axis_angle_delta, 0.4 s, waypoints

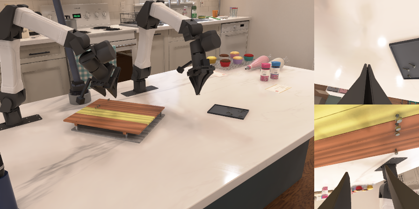R 251 31 854, -27 64 -72, -91 -41 -3, 51. L 452 322 850, 41 -20 -89, 25 96 -10, 2. Camera 1176 -420 1209, -75 55 -37, 60 80 -3

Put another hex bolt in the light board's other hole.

right position: 4.2 6.5 2.6; rotation: 0.89 0.18 0.41 14.9; gripper: 7.0
left position: -5.7 -7.0 2.6; rotation: -0.17 -0.66 -0.73 25.7; gripper: 0.0
